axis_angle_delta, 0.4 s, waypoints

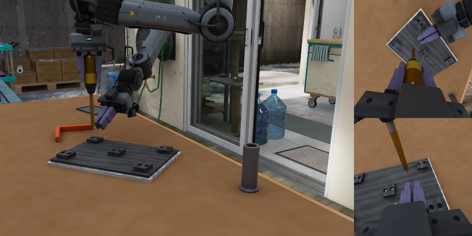R 328 36 88, 62 58 -54, 69 -73 1, 8. L 358 79 240, 0 1 -100, -100 9 0, 35. Base. Camera 517 1144 400, -36 -90 -26, -93 37 1

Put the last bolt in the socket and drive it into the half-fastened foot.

right position: -1.1 -9.3 0.0; rotation: -0.77 0.54 -0.34 26.0; gripper: 0.9
left position: -0.7 -4.9 -1.8; rotation: -0.02 0.03 -1.00 2.7; gripper: 2.6
base: 0.0 0.0 0.0
